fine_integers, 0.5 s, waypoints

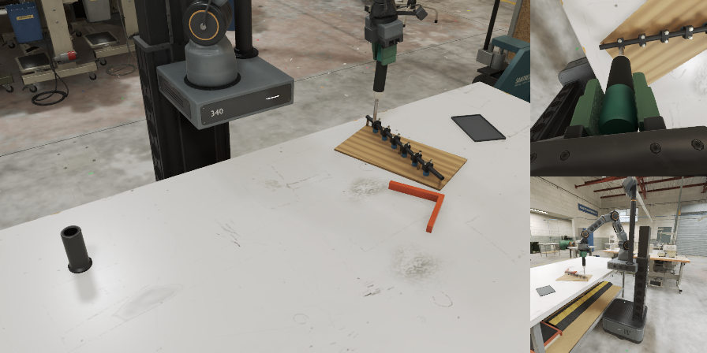R 328 378 240, 2 17 -99, 99 -15 0, 31. Base. Camera 1267 -544 732, -71 42 -57, 51 86 -1
32815,37826,23997,-22960,-19643,-1907,3056,0,0,0

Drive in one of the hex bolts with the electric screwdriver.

32811,37836,23579,-22953,-19641,-1959,0,0,0,0
